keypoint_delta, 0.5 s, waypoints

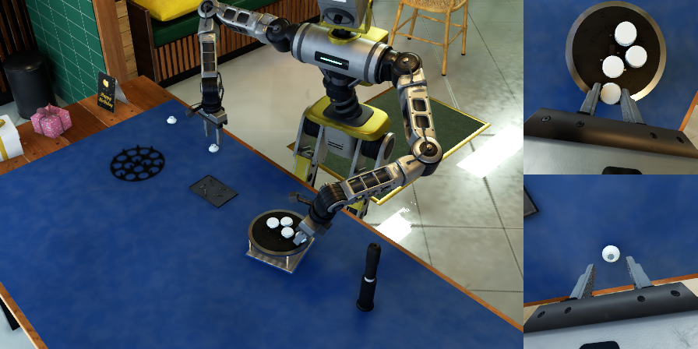R -185 1224 1703, 0 100 0, -67 0 74, 54. L 103 1190 1167, -34 91 23, 57 0 82, 36. Base. Camera 1280, -1 64 77, 100 1 0

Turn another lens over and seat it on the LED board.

R500500500 L498502502498499496503499503 B500500500
